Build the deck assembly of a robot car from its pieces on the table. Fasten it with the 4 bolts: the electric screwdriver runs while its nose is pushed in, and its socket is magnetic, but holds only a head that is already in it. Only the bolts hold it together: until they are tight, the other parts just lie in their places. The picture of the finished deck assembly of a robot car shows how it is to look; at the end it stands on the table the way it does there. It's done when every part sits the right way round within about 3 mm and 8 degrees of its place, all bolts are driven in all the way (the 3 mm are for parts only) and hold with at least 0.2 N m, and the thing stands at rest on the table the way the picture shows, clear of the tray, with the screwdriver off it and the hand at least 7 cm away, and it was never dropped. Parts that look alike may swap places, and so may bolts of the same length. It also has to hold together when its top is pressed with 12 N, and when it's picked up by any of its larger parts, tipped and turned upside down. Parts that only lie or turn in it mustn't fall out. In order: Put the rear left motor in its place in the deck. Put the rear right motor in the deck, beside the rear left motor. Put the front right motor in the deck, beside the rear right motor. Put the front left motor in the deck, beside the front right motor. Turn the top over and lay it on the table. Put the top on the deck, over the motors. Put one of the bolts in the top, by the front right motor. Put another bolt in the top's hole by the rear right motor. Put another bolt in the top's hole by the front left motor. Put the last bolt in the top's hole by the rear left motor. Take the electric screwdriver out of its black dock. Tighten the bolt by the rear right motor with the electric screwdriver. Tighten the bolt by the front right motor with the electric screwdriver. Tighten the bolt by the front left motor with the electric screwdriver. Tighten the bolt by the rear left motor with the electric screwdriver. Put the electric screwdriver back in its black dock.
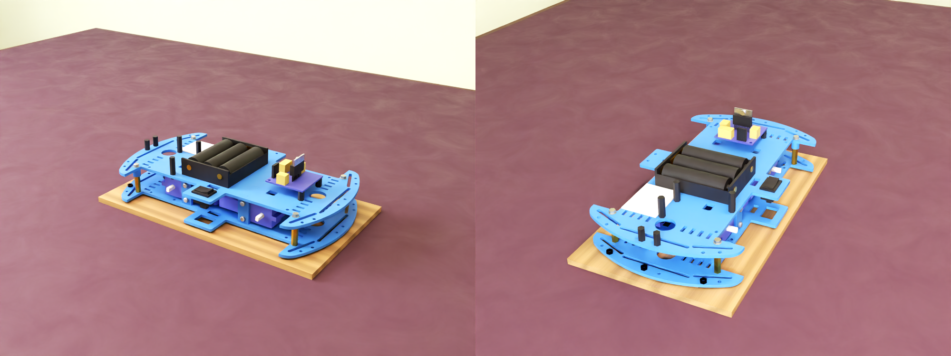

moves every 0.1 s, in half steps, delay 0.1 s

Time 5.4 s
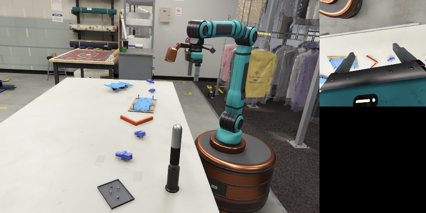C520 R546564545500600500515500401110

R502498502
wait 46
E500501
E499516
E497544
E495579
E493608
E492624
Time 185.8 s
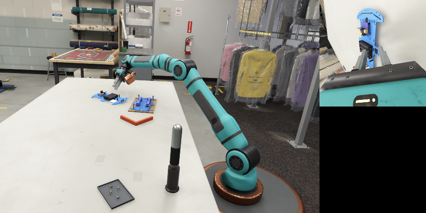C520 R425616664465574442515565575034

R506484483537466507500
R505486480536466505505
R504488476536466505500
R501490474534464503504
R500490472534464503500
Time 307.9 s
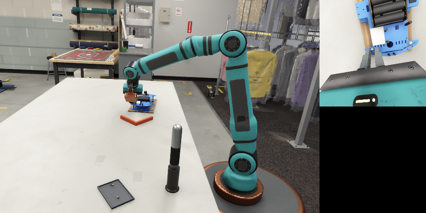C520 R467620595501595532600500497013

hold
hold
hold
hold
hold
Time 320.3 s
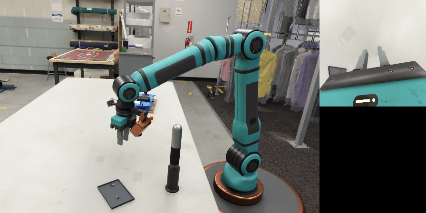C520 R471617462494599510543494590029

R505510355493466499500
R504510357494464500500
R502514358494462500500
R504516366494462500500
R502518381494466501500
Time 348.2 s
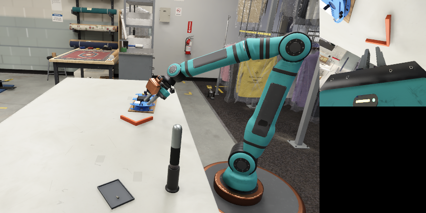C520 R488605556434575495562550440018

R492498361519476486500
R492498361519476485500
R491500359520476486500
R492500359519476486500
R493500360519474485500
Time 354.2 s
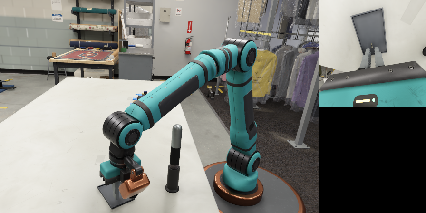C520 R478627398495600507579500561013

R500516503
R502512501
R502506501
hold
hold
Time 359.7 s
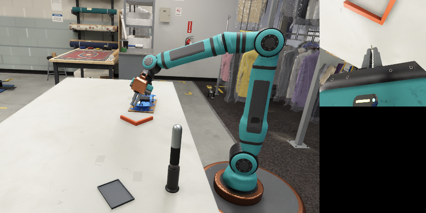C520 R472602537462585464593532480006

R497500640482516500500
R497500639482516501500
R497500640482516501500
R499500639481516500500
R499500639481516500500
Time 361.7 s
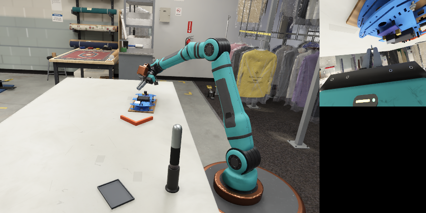C520 R469611643446558439575501434006

R502518511
R501512504
R501510501
hold
hold
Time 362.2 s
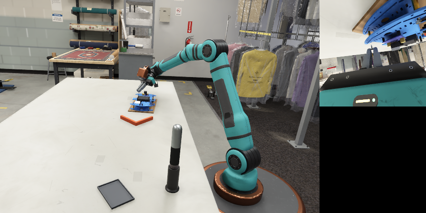C520 R469615646446558439575500433006

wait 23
R504500496501500499500
R503502495503500497500
R503504495
R502506496
hold
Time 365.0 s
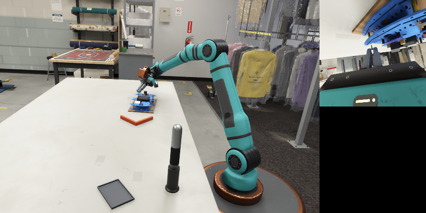C520 R469616645446559440575500433006

R501504499
hold
R500500500
hold
R499500501
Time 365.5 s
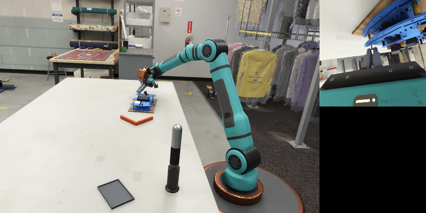C520 R469617645446559440575500433006

hold
R499498499
R500498497
R502496496
hold
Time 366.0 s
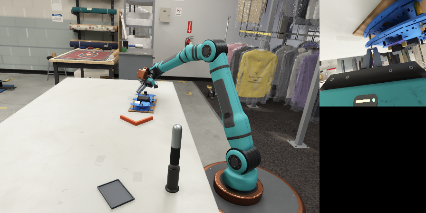C520 R469618645446559440575500433006

hold
R503496497496500504500
R501496499490500509500
R503496500485500513500
R504498502485500513500
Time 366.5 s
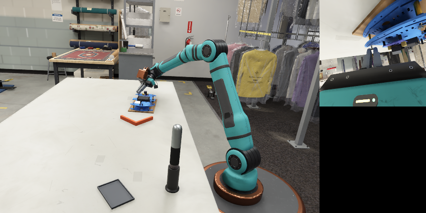C520 R469617645445557439574500433006

R503498500488500511500
hold
hold
R501496499
hold
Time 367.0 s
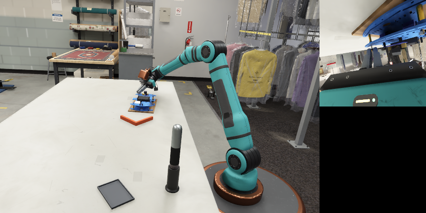C520 R469618646442549435574500433006

hold
hold
hold
hold
hold
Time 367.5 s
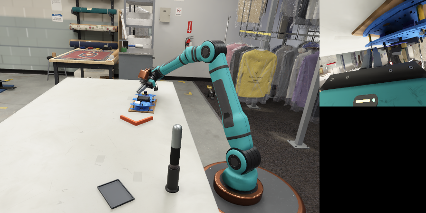C520 R469617646442549435574500433006

hold
hold
R501496499499500501500
R503496500497500505500
R503498500494500508500
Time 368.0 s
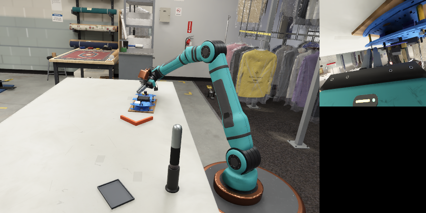C520 R469617646442549435574500433006

R503500500
R501502499496500504500
hold
R501498499499500501514
R501498499500500500507
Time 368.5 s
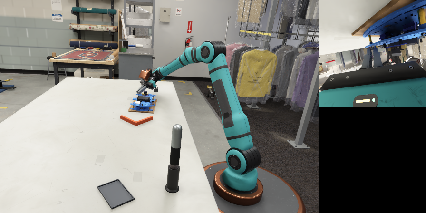C520 R469618646440545433575500433006

hold
hold
hold
hold
hold
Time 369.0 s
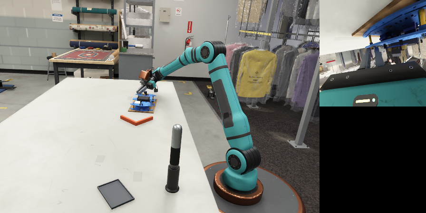C520 R469618646440545433575500433013

hold
hold
hold
hold
hold
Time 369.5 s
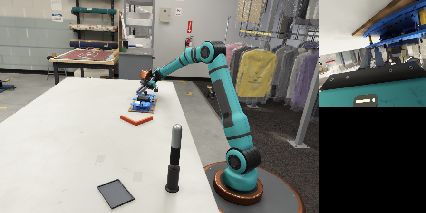C520 R469618646440545433575500433013

hold
hold
hold
hold
hold
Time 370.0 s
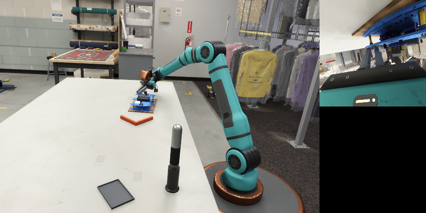C520 R469618646440545433575500433013

hold
hold
hold
hold
hold
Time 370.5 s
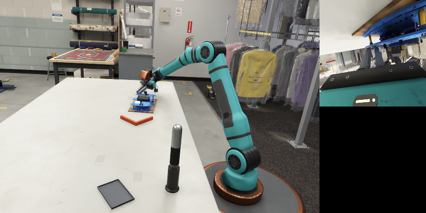C520 R469618646440545433575500433013

hold
hold
hold
hold
hold
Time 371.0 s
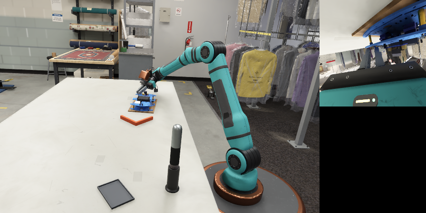C520 R469618646440545433575500433013

hold
hold
hold
hold
hold
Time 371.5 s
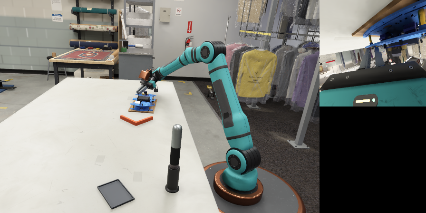C520 R469618646440545433575500433013

hold
hold
hold
hold
hold
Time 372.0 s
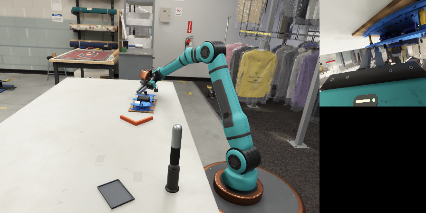C520 R469618646440545433575500433013

hold
hold
hold
hold
hold
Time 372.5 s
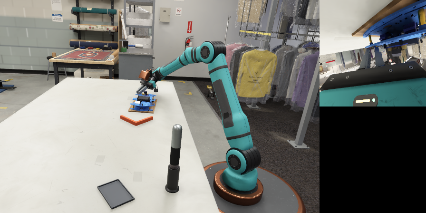C520 R469618646440545433575500433013

hold
hold
hold
hold
hold
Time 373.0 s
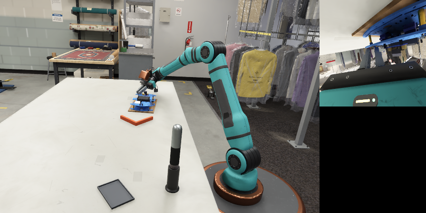C520 R469618646440545433575500433013

hold
hold
hold
hold
hold
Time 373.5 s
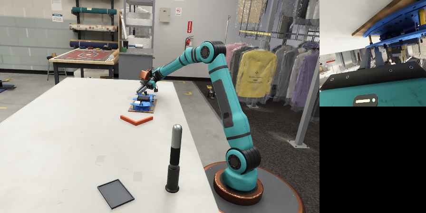C520 R469618646440545433575500433013

hold
hold
hold
hold
hold
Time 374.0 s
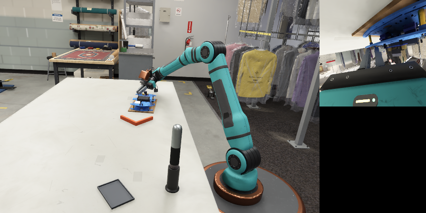C520 R469618646440545433575500433013

hold
hold
hold
R503492497
R503482497
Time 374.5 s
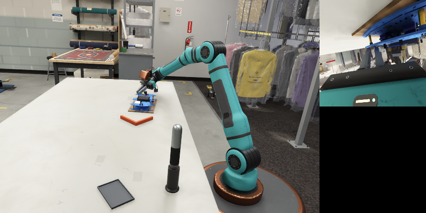C520 R469618646440545433575500433013

R503466495499500499500
R504444483495502494500
R509430468491506487500
R514428447486512478500
R520434430480516469500
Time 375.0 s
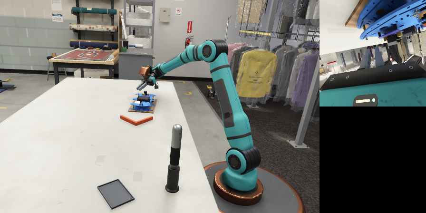C520 R470610643441545433573495432013

R524446414476518465500
R527454405475518463500
R530460396475518462500
R532466389477518463504
R533470384476520464500
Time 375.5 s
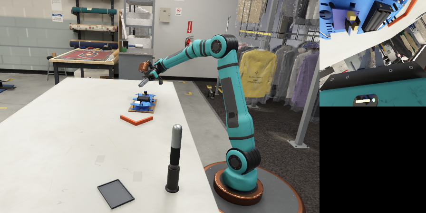C520 R474600625444548433559467427015

R534476382476520463500
R534480379477520464500
R534482376478520461504
R537484373479520461500
R538488371478520461503
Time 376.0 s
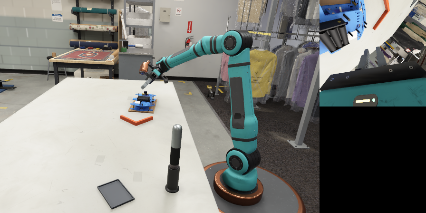C520 R480596601447551432537442427021

R537490369478522463500
R537492366478522463503
R535492366478522463500
R538492365479522462503
R537494364480522462500
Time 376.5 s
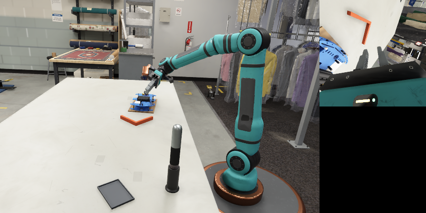C520 R487595575451554432508425434030

R539496363481522462500
R539496361481522462500
R540498362481522462506
R540498361481524461500
R540500361480524462500
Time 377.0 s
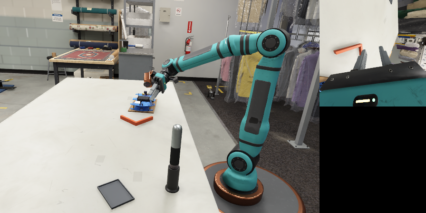C520 R494595547455558432477419446036

R541500361481524462500
R540500361482524462505
R541500362482524463500
R538500362484526462503
R540502364484526462500
